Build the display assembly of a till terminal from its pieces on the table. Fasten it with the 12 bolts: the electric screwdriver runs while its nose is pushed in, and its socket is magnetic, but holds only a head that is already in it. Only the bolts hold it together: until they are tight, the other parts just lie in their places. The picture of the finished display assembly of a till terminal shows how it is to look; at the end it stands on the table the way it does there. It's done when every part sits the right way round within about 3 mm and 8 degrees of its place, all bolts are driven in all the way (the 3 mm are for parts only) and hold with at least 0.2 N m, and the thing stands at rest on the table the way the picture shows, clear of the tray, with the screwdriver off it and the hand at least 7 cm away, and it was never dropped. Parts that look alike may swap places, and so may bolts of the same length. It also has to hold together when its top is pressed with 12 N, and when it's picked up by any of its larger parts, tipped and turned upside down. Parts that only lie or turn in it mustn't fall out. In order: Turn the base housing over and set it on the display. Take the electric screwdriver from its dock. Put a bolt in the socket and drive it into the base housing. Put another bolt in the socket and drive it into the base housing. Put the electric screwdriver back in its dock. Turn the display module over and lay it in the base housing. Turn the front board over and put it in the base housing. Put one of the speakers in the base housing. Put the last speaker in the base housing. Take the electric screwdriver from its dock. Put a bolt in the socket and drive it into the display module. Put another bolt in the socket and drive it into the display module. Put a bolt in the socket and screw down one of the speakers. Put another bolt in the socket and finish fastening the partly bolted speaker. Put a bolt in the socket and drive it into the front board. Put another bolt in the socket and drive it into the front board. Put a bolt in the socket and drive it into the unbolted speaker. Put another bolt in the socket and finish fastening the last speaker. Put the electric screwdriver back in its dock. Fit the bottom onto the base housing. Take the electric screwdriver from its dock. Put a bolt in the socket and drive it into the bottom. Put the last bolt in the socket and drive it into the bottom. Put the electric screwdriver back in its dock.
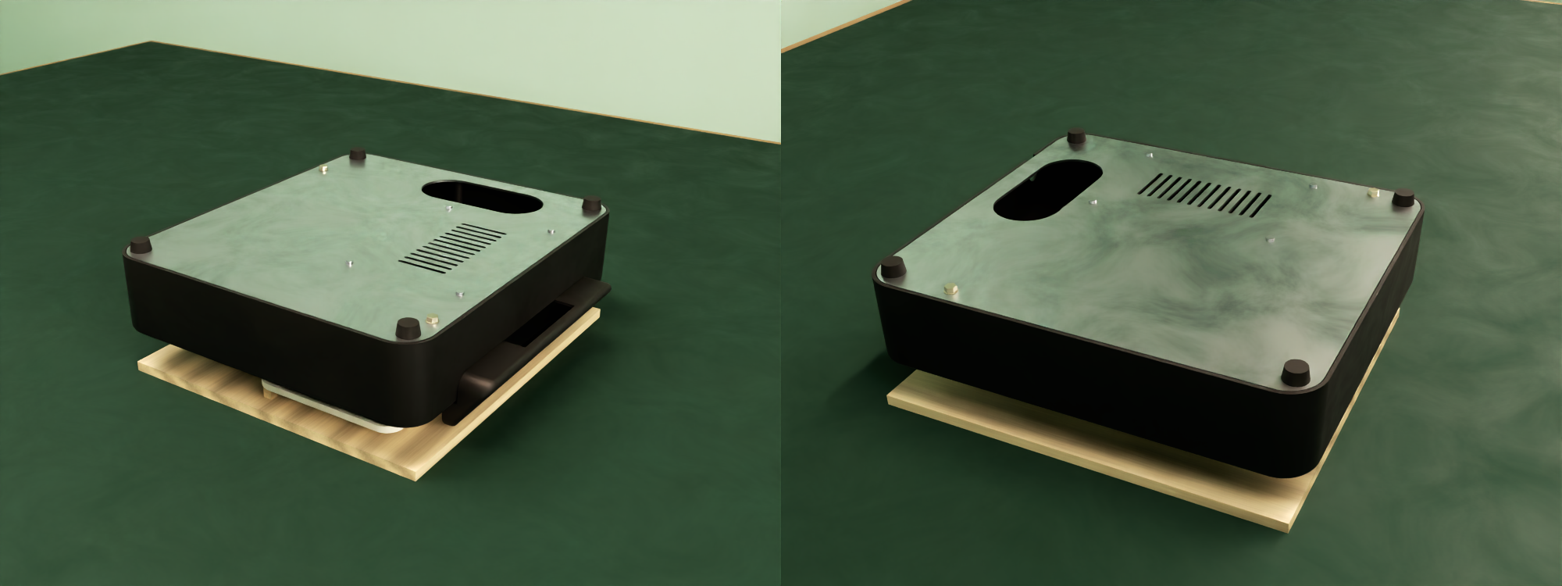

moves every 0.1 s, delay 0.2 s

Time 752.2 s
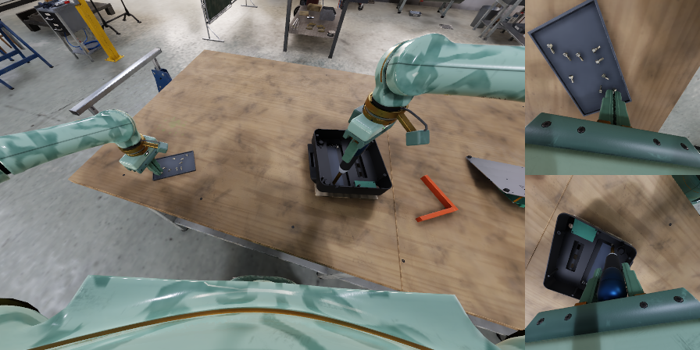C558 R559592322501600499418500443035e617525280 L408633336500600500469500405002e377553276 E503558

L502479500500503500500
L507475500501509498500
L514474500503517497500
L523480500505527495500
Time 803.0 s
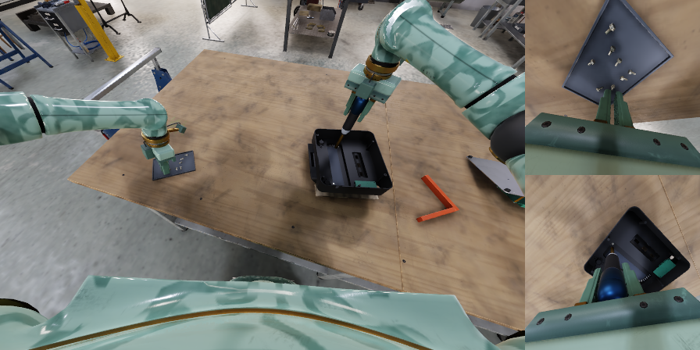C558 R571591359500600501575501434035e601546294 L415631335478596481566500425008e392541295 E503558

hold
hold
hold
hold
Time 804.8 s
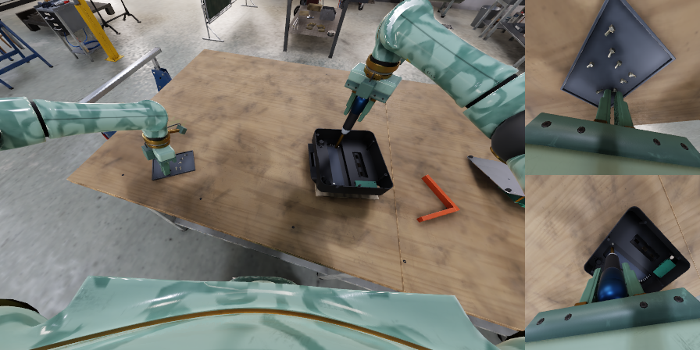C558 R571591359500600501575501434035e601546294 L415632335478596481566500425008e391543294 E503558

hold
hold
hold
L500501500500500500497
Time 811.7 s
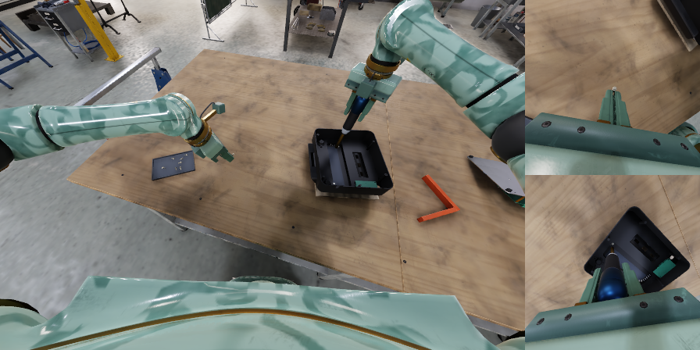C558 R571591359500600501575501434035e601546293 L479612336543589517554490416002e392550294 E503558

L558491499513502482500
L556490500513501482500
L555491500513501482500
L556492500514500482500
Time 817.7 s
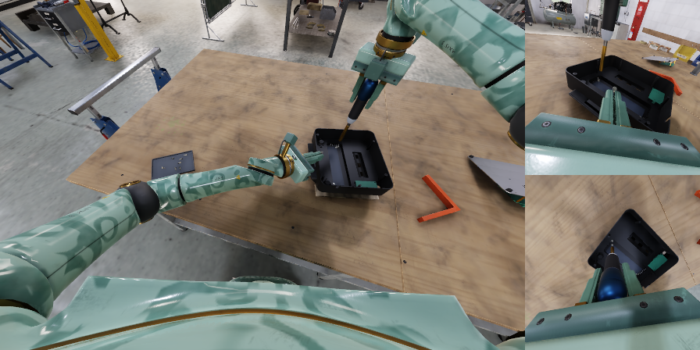C558 R570577358500600500575500434035e601539294 L547610336586525544545501411002e431590289 E503558

R468482474 L470497487495497508500
R462489470 L465507487493496511500
R458492468 L468513488494496511500
R457491468 L477515490494496510500
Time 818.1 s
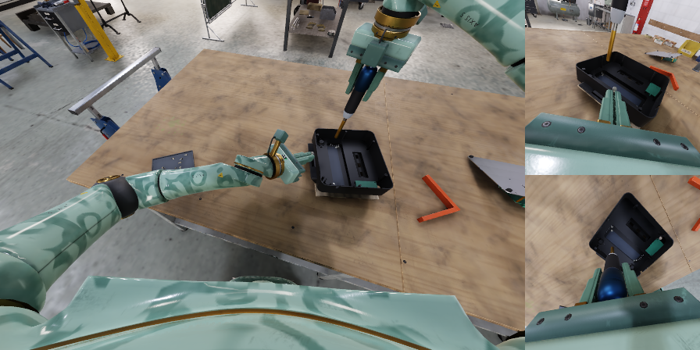C558 R559568349500600500575500434035e602531293 L536607332582535546548500413002e422587290 E503558

R458490468 L490513495496497507500
R459489468 L500509500498499504500
R464492471499500501500 L503505502
R470498475 L502502501
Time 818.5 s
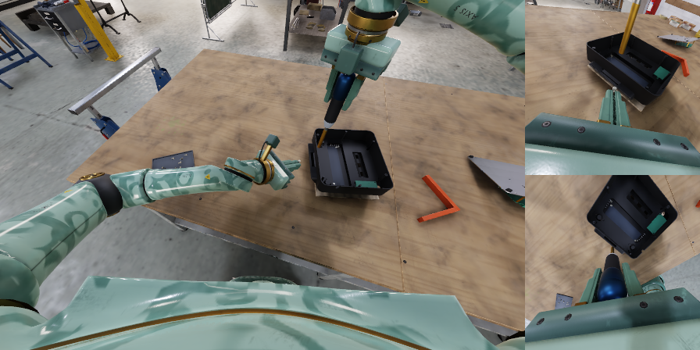C558 R541564336500600500575500434035e599526294 L529612329575547547553501415002e416584290 E503558

R479505482
R487509489
R493510496499500500500 L500500500
R497508499
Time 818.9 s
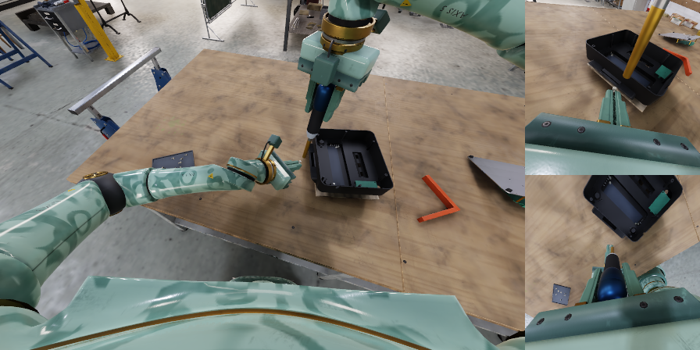C558 R530565327500600500575500434035e595523296 L529613330574548546552501415002e417584291 E503558

hold
R500500500
hold
hold
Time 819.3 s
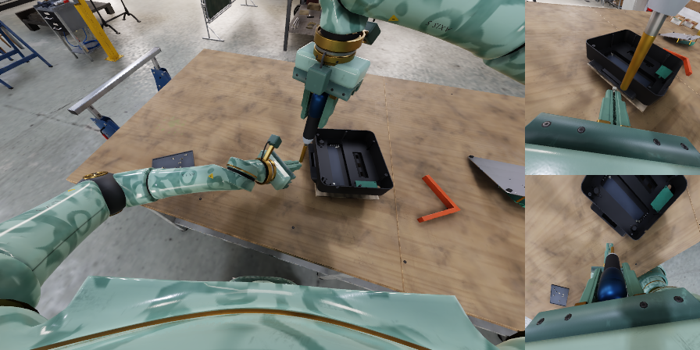C558 R529568327500600499575499434035e594525297 L529613330574548546552501415002e417584291 E503558

R500499499
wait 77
R500500500
R500502502
R500504504
R501505505
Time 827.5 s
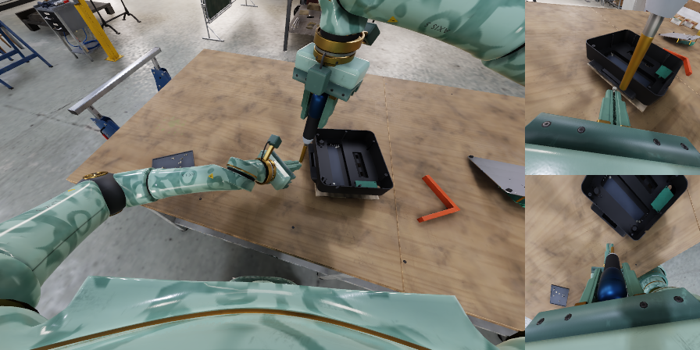C558 R529568327500600499575499434035e594525297 L529613330574548546552501415002e417584291 E503558

R501505505
R501503504
R500501502
hold
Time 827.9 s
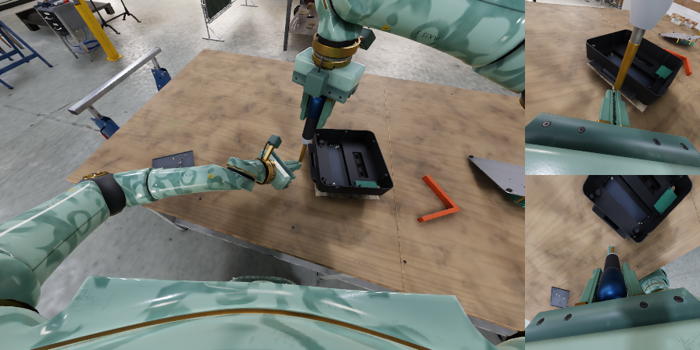C558 R529571329500600499575499434035e593527298 L529613330574548546552501415002e417584291 E503558

L500499499
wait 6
R500499499
R500500499
R500500500500511500500
R500500500500526500500
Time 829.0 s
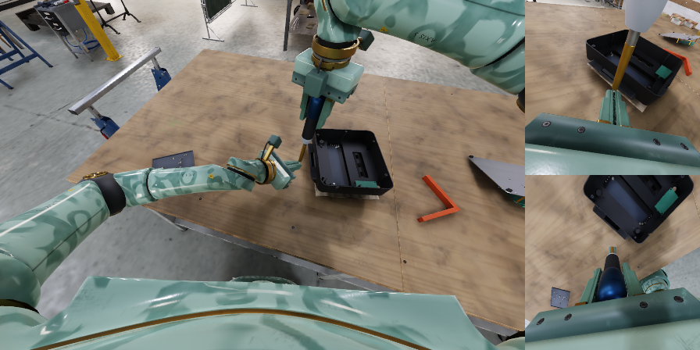C558 R529571330500600499575499434035e593528298 L529613330574548546552501415002e417584291 E503558

R500500498501534500500
R500499498501535500500
R500499499500534500500 L500498499
R499499499500534500500
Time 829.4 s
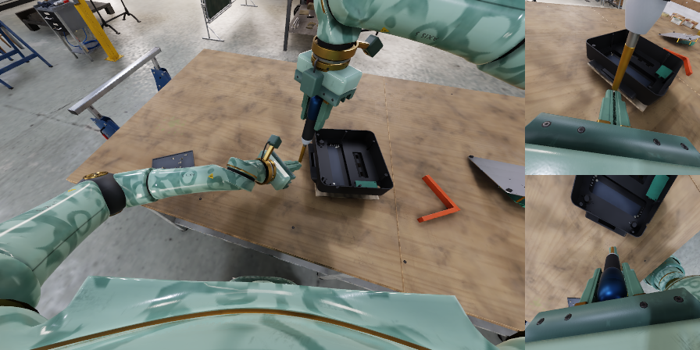C558 R529572330499600499551499414035e594525297 L529613330574548546552501415002e417584291 E503558

R499499499500535500500
R500499499500535500500
R500499499500535500500
R500499500500535500500
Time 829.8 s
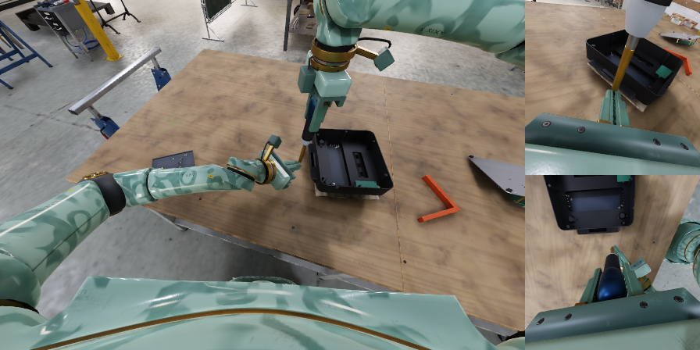C558 R529572330500600500502500400035e593519296 L529613330574548546552501415002e417584291 E503558

R500499500500535500500
R500499500500535500500
R500499500500534500500
R500499500500533500500
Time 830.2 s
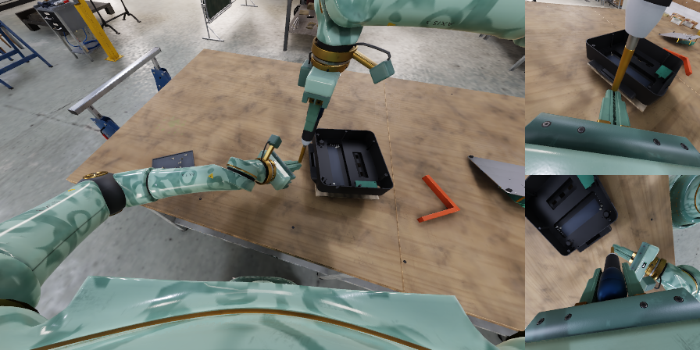C558 R529572330499600500452499412035e593514295 L529613330574548546552501415001e417584291 E503558

R500499501500523500500
R500498501500510500500
R500499499501502500500
hold
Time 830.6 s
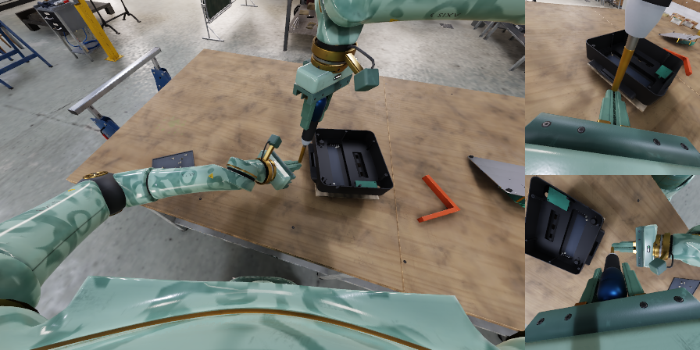C558 R530572331500600499419499442035e591509294 L529613330574548546552501415001e417584291 E503558

hold
hold
hold
hold
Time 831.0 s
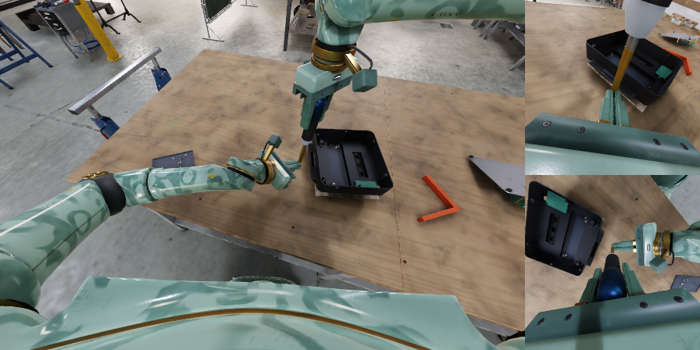C558 R530572331500600499418499443035e592509294 L529613330574548546553501415001e417584291 E503558

hold
hold
hold
hold
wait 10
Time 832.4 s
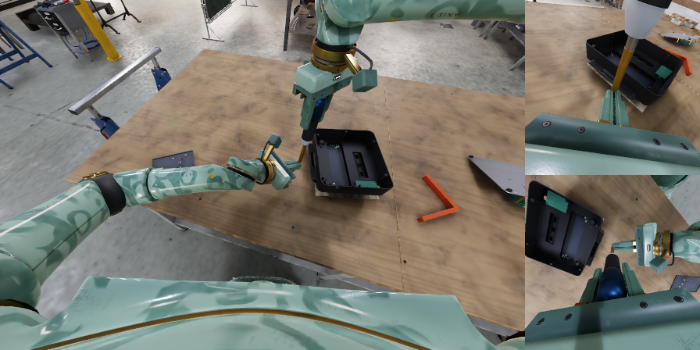C558 R530572331500600499418499443035e592509294 L529613330574548546553501415001e417584291 E503558

hold
hold
hold
R500498500
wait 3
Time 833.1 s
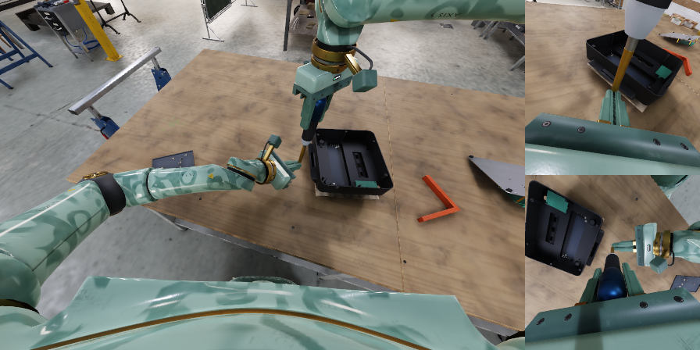C558 R530572331499600499418499443035e592509294 L529613330574548546553501415002e417584291 E503558

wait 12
L500500499500500500514
L500500499500500500508
hold
hold
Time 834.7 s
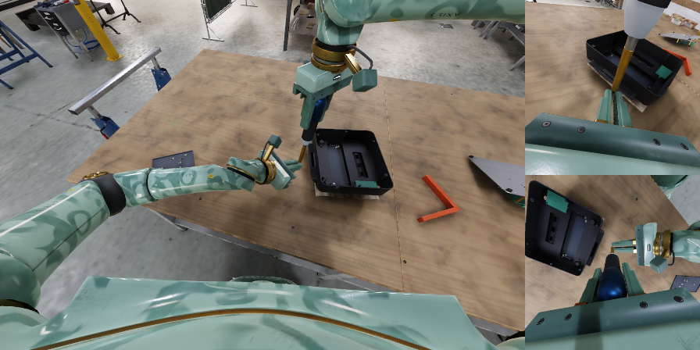C558 R530572331500600500418499443035e592509294 L529613330574548546553501415016e417584291 E503558

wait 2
R499498499
R499496499
R500492499
R503488502
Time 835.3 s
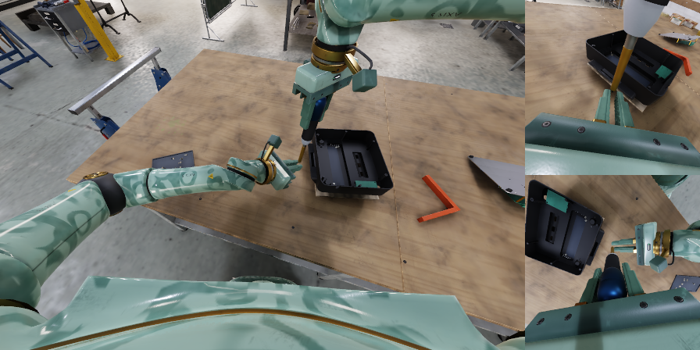C558 R529572331500600500418499443035e591509294 L529613330574548546553501415010e417584291 E503558

R507485507 L499499500
R514487515 L494500500497498500500
R521491523 L486500500492495500503
R527497531 L474500502485491499503
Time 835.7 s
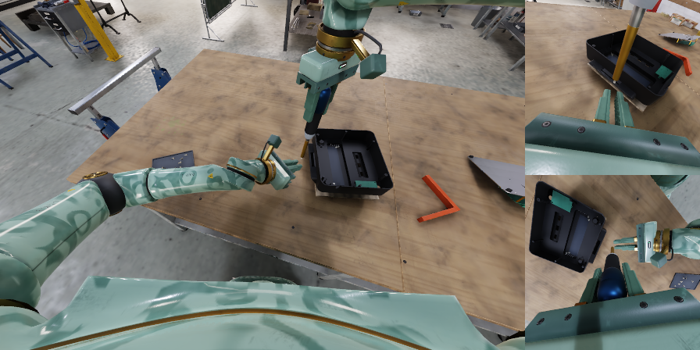C558 R532567333499600500418499443035e592507293 L529613330574548546553500415010e417584291 E503558

R531501535 L463499504479486498496
R533506536 L453501504474483498500
R533509534 L447501503471481498500
R528514529 L445501503471478499500
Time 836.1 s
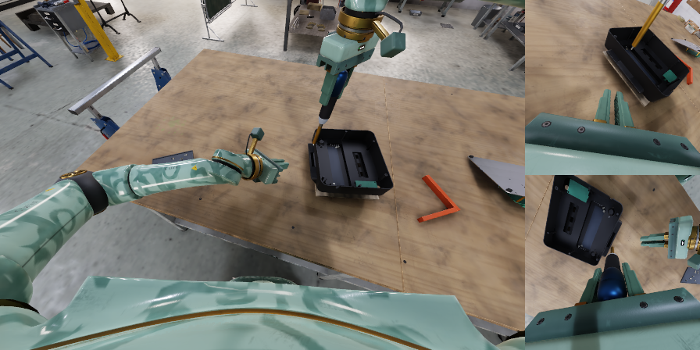C558 R544567347499600499418499443035e593510293 L516613331568558545565479427007e410581290 E503558

R521519523 L445501503472477500500
R513521514 L445501503472475500500
R506519506e500509502 L445500504473474501500
R502513501 L445501504475473502500
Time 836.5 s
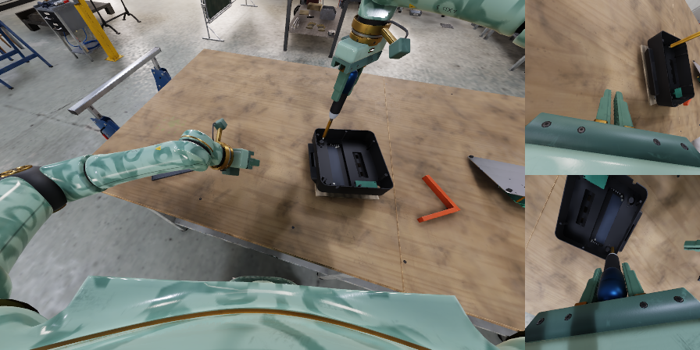C558 R554574358499600499418499443035e593518296 L493614333556574537582455465007e396573287 E503558

L445502505476472502500
R500500499 L445502506477471503500
L445502506479470504500
L445502505480469505500
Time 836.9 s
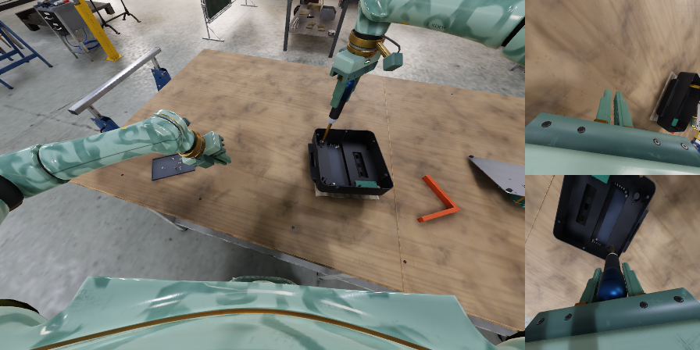C558 R555579359499600500418499443035e593521297 L470615335542587527587453517007e386564283 E503558

L444502504481468506500
L443501504483467507500
L444500503485467508500
L445500504486467509500
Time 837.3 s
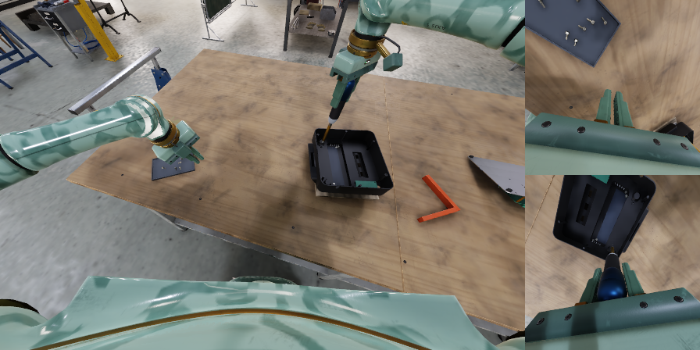C558 R555579359499600500418499443035e593521297 L447616337525595516570471565007e380557280 E503558

L446501505487467510500
L452506504490471509500
L461511502492477508500
L473518500495485505500
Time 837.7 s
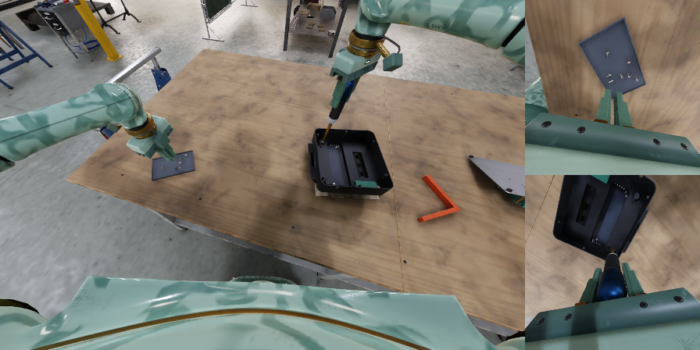C558 R555579359499600500418499443035e593521297 L424616339508600505533493594007e378552278 E503558

L486522500497492503500
L494520499
L498513499
L499507499
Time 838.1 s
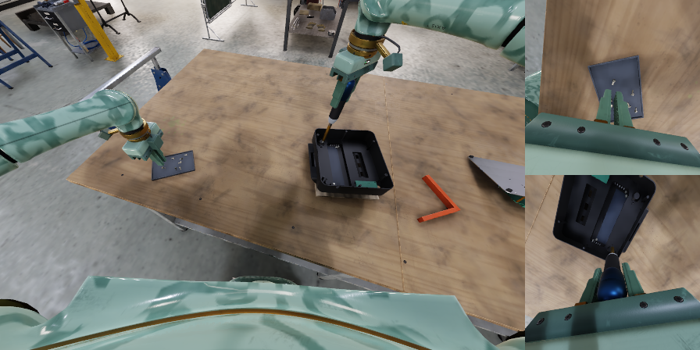C558 R555579359499600500418500443035e593521297 L415624339501600499515501599007e379553279 E503558

hold
hold
hold
hold
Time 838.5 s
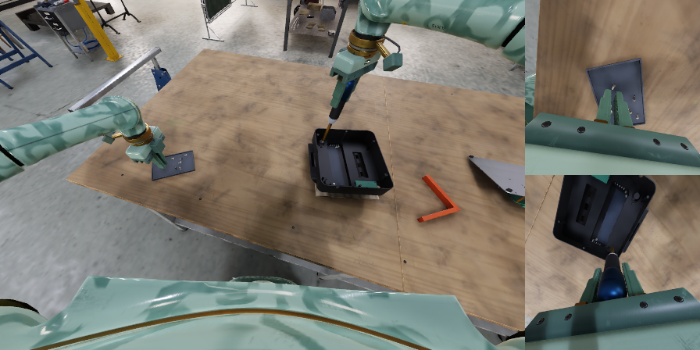C558 R555579359499600500418499443035e593521297 L414627339501600499515501599007e379555279 E503558

hold
L500499499
hold
hold
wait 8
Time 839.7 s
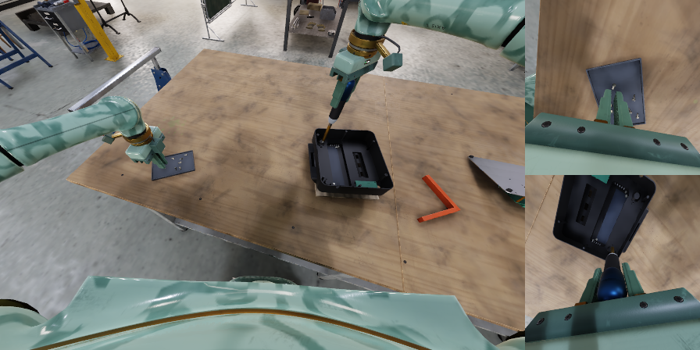C558 R555579359499600500418499443035e593521297 L414627339501600499515501599007e379554279 E503558

hold
hold
hold
hold
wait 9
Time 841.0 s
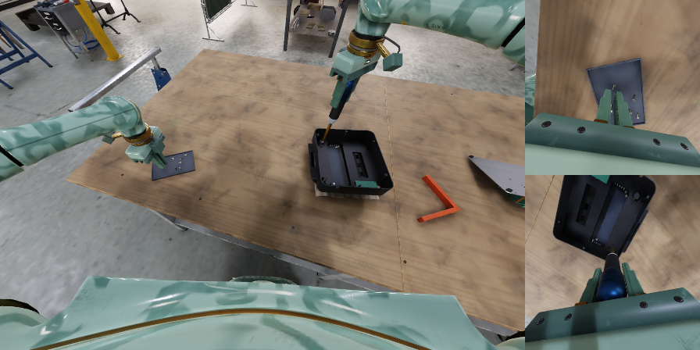C558 R555579359499600500418499443035e593521297 L414627339501600499515501599007e379554279 E503558

hold
hold
hold
hold
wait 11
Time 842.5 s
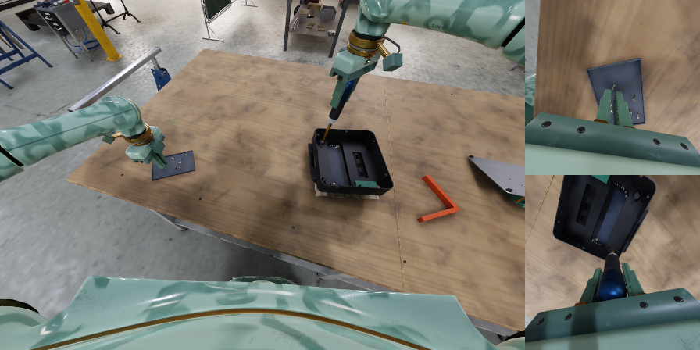C558 R555579359499600500418499443035e593521297 L414627339501600499515501599007e379554279 E503558

hold
hold
hold
hold
hold
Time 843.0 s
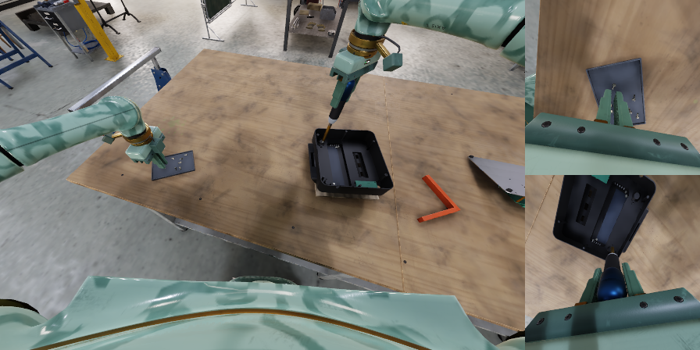C558 R555579359499600500418499443035e593521297 L414627339501600499515501599007e379554279 E503558

hold
hold
hold
hold
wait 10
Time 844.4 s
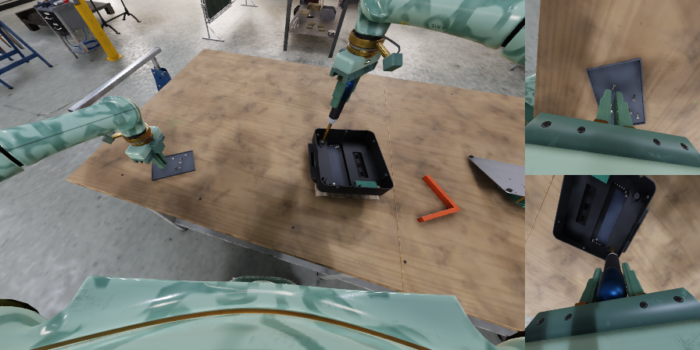C558 R555579359499600500418499443035e593521297 L414627339501600499515501599007e379554279 E503558

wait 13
R500499499
R500501498
R500503496
R500503496
R500503498
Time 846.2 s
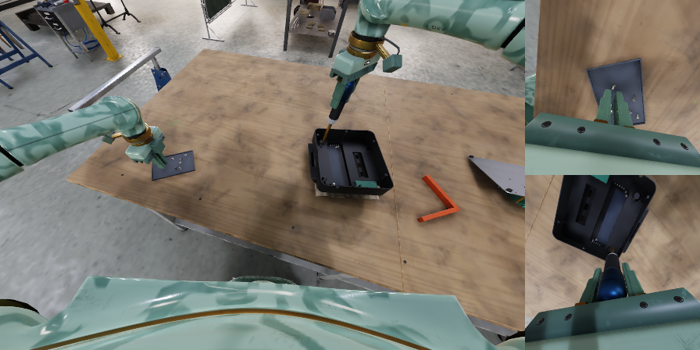C558 R556580359499600500418500443035e593521297 L414627339501600499515501599007e379554279 E503558

R500504499
R500504498
R500504498
R500504499
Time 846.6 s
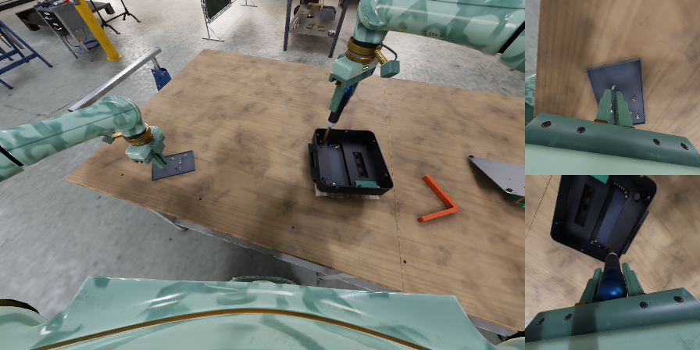C558 R555582358499600500418499443035e594522296 L414627339501600499515501599007e379554279 E503558

R500504500
R500504500
R500498499
hold
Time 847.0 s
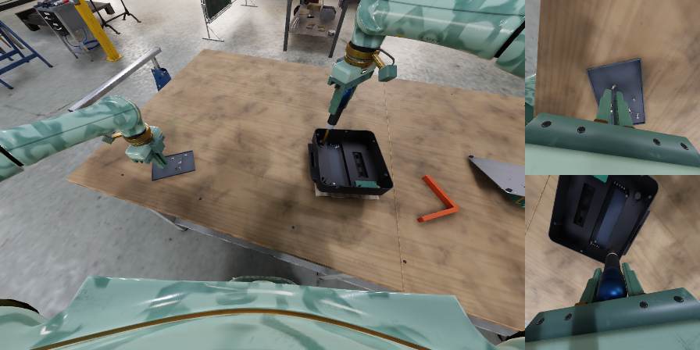C558 R556584358500600500418499443035e594523297 L414627339501600499515501599007e379555279 E503558

hold
R500499499
hold
hold
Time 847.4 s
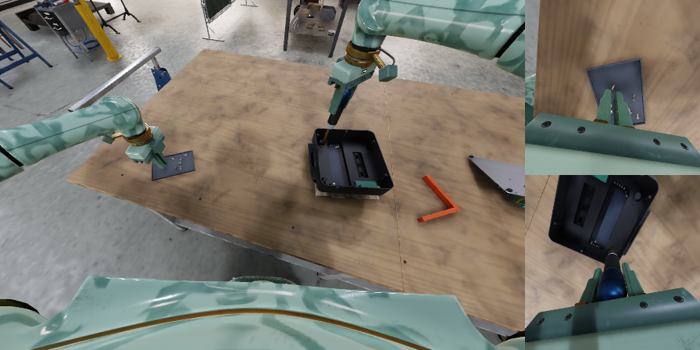C558 R556584358499600500418500443035e594523296 L414627339501600499515501599007e379555279 E503558

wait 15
R500498500
R501496501
hold
hold
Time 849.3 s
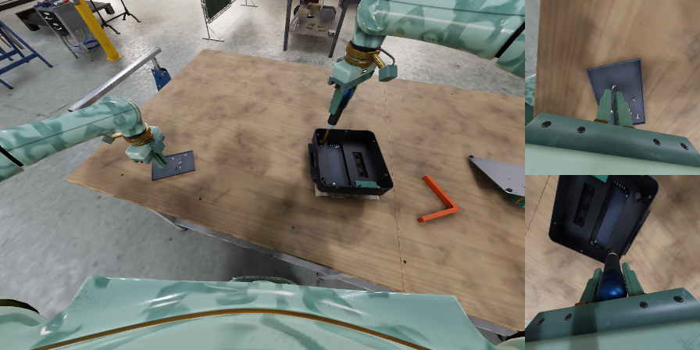C558 R556584358499600500418499443035e594523296 L414627339501600499515501599007e379554279 E503558

R500500499
R500503499
R500504499
R500503499
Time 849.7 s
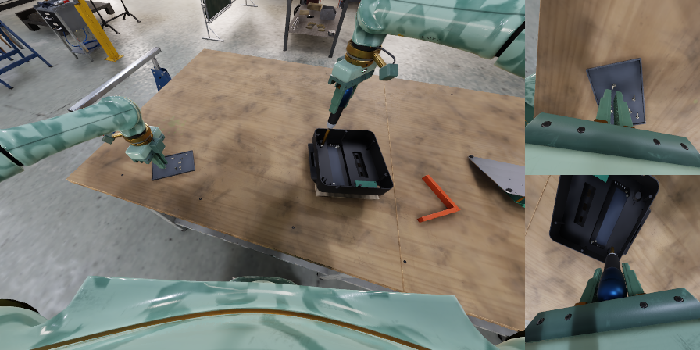C558 R556584358499600500418500443035e594523297 L414627339501600499515501599007e379554279 E503558

R500502499
R500498499
hold
hold
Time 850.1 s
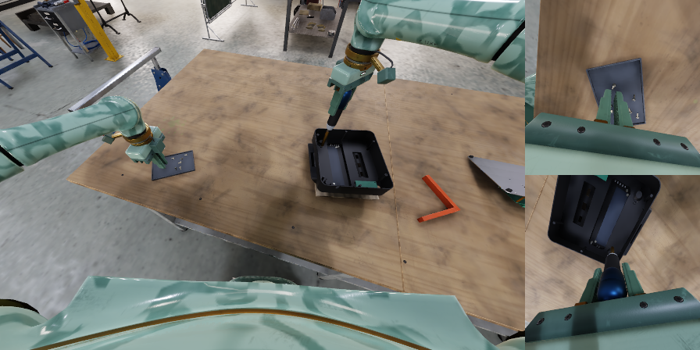C558 R556585358499600500418500443035e594524297 L414627339501600499515501599007e379555279 E503558

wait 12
R500499499
R500501499
R500504499
R500506499
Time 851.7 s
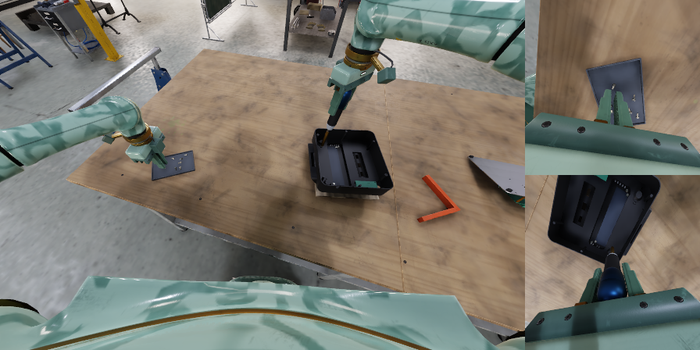C558 R556585358499600500418500443035e594524297 L414627339501600499515501599007e379554279 E503558

hold
R500504499
R500504499
R500505499
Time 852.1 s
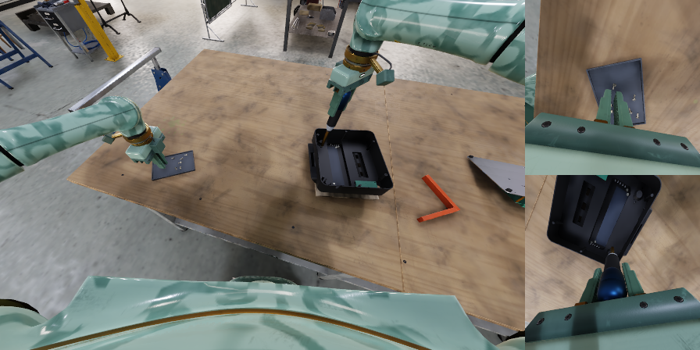C558 R556586358500600500418500443035e594524297 L414627339501600499515501599007e379555279 E503558

hold
hold
R501505499
hold
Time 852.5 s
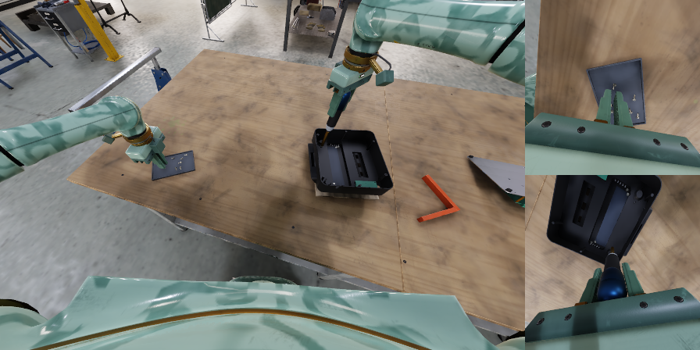C558 R556586358500600500418500443035e594525297 L414627339501600499515501599007e379555279 E503558

hold
R500505499
R500506499
hold
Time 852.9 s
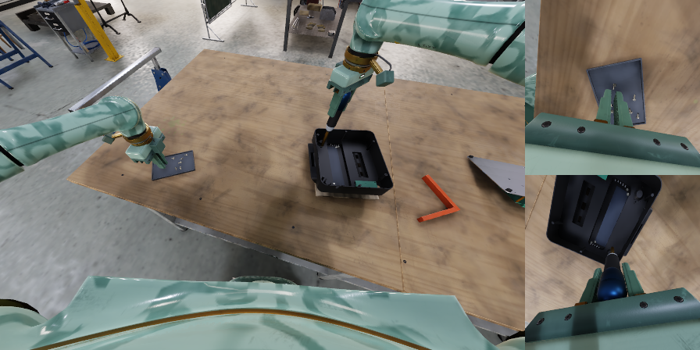C558 R556586358499600500418500443035e595525297 L414627339501600499515501599007e379555279 E503558

hold
hold
hold
hold
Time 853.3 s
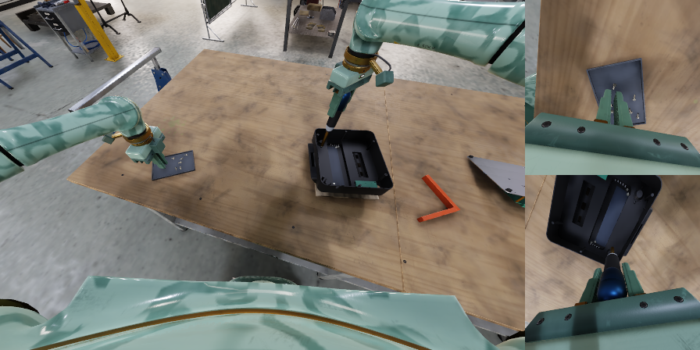C558 R556587359500600501418500443035e594525297 L414627340501600499515501599007e379555279 E503558

hold
Re504522501
hold
hold
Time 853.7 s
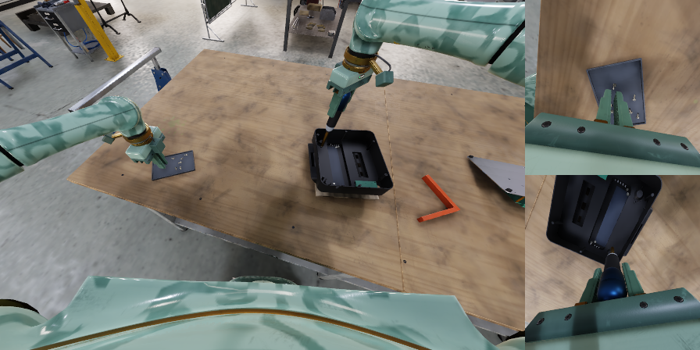C558 R556587358500600501418500443035e594525297 L414627339501600499515501599007e379555279 E503558

hold
hold
R500505499
R500506499
